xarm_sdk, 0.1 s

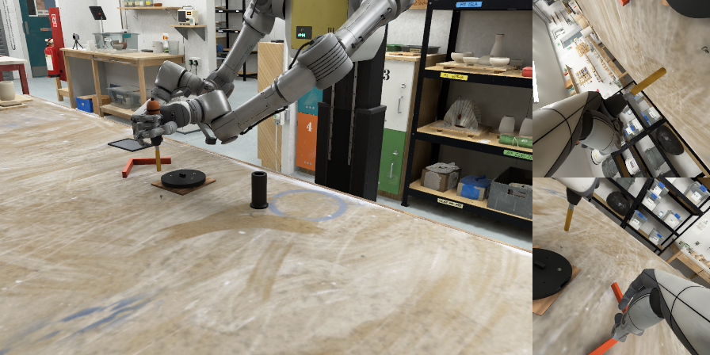R 585 -290 73, 0 0 -100, 100 -3 0, 0, tips 18 38 122, 19 63 124, 7 47 80, -11 43 71. L 758 -36 188, 87 48 -7, -48 88 5, 0, tips 22 -64 115, 22 -41 73, 6 -40 72, -10 -37 66. Base. Camera 1307 857 457, -69 -63 -35, -67 74 1
right.set_servo_cartesian([584.9, -289.7, 73.4, -179.8, -0.2, 88.1])
right.set_gripper_position(2)
right.move_thumb(17.7, 38.4, 122.4)
right.move_index(18.9, 62.9, 124.1)
right.move_middle(7.0, 46.8, 79.8)
right.move_ring(-11.0, 43.0, 71.0)
left.set_servo_cartesian([758.4, -36.1, 187.9, 144.1, 85.2, 172.9])
left.set_gripper_position(0)
left.move_thumb(22.5, -64.0, 115.2)
left.move_index(21.6, -40.7, 72.7)
left.move_middle(6.4, -40.0, 72.3)
left.move_ring(-10.3, -36.9, 65.9)
base.move(0.0, 0.0, 0.0)

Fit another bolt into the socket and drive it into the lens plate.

right.set_servo_cartesian([589.9, -275.1, 72.4, -178.9, -0.9, 86.5])
right.set_gripper_position(0)
right.move_thumb(17.9, 38.4, 122.4)
right.move_middle(6.9, 46.8, 79.9)
right.move_ring(-11.0, 43.5, 70.5)
left.set_servo_cartesian([758.2, -35.4, 202.7, 146.7, 85.0, 175.5])
left.move_thumb(24.5, -71.1, 110.5)
left.move_index(21.6, -49.6, 60.7)
left.move_middle(5.9, -49.9, 63.6)
left.move_ring(-11.1, -44.8, 59.7)
base.move(0.0, -0.1, 0.0)
